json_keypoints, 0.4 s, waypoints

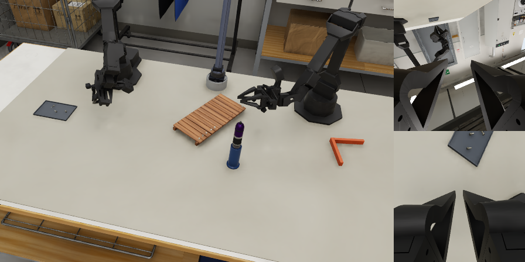R 358 -437 86, -7 -51 -86, -82 -45 34, 11. L 333 134 196, 34 -94 1, 91 33 26, 36. Camera 1261 138 887, -72 -12 -69, -21 98 4
{"right": {"points": [367.0, -375.7, 188.3, 371.2, -430.1, 80.2, 345.3, -444.3, 91.0]}, "left": {"points": [292.4, 246.5, 195.1, 358.4, 142.8, 202.9, 308.0, 124.5, 188.6]}}

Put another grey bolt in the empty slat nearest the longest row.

{"right": {"points": [378.0, -404.1, 181.4, 375.8, -462.4, 75.4, 345.9, -469.1, 84.5]}, "left": {"points": [292.5, 246.5, 195.1, 358.3, 142.7, 203.0, 307.9, 124.5, 188.7]}}
